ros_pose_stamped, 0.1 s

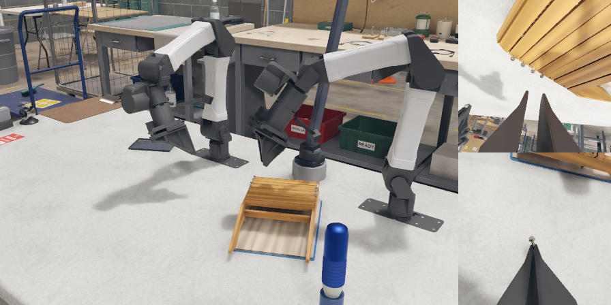R 288 -195 126, 5 48 -88, 69 62 38, 1. L 236 10 132, 39 -40 -83, 61 78 -9, 16. Camera 1151 657 618, -71 -59 -38, -64 77 -2
right_pose: {position: {x: 0.2877, y: -0.1952, z: 0.1261}, orientation: {x: -0.367, y: -0.897, z: -0.238, w: 0.068}}
right_gripper: {position: 0.0015}
left_pose: {position: {x: 0.2356, y: 0.0104, z: 0.1325}, orientation: {x: 0.298, y: 0.908, z: -0.137, w: 0.261}}
left_gripper: {position: 0.0161}

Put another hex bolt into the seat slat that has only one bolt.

right_pose: {position: {x: 0.2882, y: -0.1591, z: 0.1348}, orientation: {x: -0.414, y: -0.870, z: -0.242, w: 0.116}}
right_gripper: {position: 0.0000}
left_pose: {position: {x: 0.2410, y: -0.0163, z: 0.1409}, orientation: {x: 0.187, y: 0.922, z: -0.193, w: 0.278}}
